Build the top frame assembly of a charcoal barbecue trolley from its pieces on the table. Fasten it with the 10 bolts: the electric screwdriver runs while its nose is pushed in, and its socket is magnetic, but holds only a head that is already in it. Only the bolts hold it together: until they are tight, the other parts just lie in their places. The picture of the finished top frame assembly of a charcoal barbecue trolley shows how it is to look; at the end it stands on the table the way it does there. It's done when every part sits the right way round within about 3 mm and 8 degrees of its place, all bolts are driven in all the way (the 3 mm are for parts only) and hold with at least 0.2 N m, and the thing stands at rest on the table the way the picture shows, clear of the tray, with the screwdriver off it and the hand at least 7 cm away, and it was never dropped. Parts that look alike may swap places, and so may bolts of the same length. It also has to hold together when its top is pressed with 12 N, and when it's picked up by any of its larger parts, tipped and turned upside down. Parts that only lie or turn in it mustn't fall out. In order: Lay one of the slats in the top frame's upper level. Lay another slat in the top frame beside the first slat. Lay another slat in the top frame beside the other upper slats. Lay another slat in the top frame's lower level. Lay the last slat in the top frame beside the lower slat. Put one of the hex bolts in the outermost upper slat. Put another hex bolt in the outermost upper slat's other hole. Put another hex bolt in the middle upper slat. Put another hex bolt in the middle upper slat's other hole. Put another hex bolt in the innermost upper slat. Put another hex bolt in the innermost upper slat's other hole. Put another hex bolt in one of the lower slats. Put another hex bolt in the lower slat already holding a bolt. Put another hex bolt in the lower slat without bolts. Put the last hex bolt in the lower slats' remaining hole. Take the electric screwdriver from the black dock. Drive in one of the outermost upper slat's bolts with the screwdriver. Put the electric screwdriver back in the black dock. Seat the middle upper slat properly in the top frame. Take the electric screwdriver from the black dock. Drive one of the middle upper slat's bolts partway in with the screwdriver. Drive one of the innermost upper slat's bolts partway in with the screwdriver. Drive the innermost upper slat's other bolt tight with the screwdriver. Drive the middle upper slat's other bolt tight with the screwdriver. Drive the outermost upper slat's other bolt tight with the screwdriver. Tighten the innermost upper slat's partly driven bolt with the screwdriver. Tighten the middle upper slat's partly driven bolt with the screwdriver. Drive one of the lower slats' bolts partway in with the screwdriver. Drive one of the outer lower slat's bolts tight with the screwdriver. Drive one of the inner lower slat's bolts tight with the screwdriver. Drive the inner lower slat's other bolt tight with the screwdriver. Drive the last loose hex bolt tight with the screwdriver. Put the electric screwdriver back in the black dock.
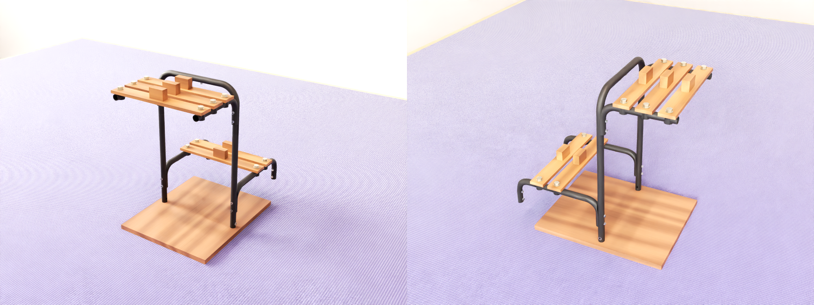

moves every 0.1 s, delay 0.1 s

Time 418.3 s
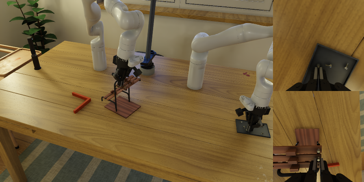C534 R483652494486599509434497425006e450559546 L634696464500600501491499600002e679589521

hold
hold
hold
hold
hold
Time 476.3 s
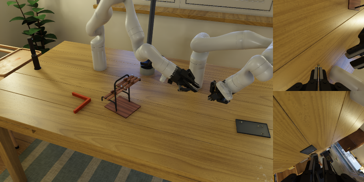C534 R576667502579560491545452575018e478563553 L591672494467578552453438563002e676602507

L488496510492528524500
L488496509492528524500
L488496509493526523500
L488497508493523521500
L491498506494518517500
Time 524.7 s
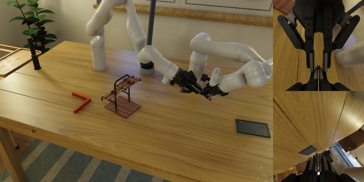C534 R579669501579560491545452575018e479566551 L585668502461568562544455577002e676631501

hold
hold
hold
hold
hold
R499499500
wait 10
R501500500
hold
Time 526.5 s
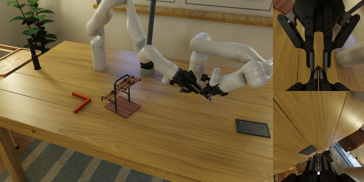C534 R578668501579560491545452575018e479565551 L585668502461568562544455577002e676631501

hold
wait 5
R500500500500500500482
hold
hold
hold
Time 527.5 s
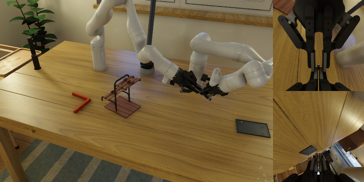C534 R579668501579560491545452575007e479565551 L585668502461568562544455577002e676631501

hold
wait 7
L500500500500500500514
L500500500500500500504
hold
hold
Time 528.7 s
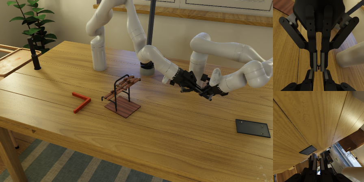C534 R579668501579560491545452575006e479565551 L585668502461568562544455577018e676631501

hold
hold
hold
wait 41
R497498500 L503500498
R492494502 L508501496
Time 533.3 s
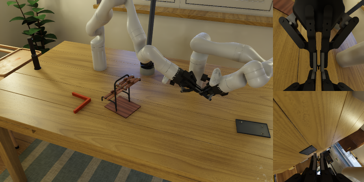C534 R579668501579560491545452575006e479565551 L585668502461568562544455577010e676631501

R486491510500500501500e494485511 L516503493500498498500
R482492522500500503500 L523505490500496495500
R480494535500500505500 L532507486499490488500
R477498544500500507500 L539509482498483480500
R471500544500500509500 L544510480497478475500
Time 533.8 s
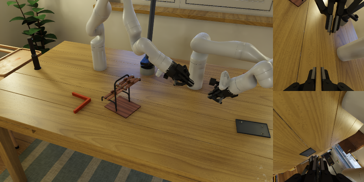C534 R569665512576564490548454575006e475557558 L597671497463573558529450582010e680628505

R461502538500500512500 L546511479496474474500
R452501528500500513500 L548511479495472475500
R449502522500500513500 L549510480494471476500e508469530
R447502518500500513500 L548510480493470478500
R446502517500500514500 L548511479491469480500
